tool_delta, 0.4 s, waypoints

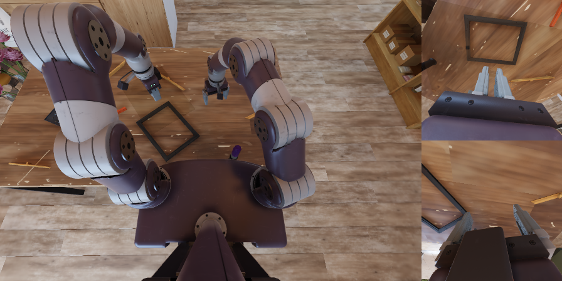R 25 699 510, 0 100 0, 94 0 34, 94. L -227 566 430, 0 100 -1, -58 0 81, 17. Base. Head 0 68. Camera 874, 0 93 37, 100 0 0

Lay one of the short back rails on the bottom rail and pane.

R500501544 L500500499500500500483 B500500500
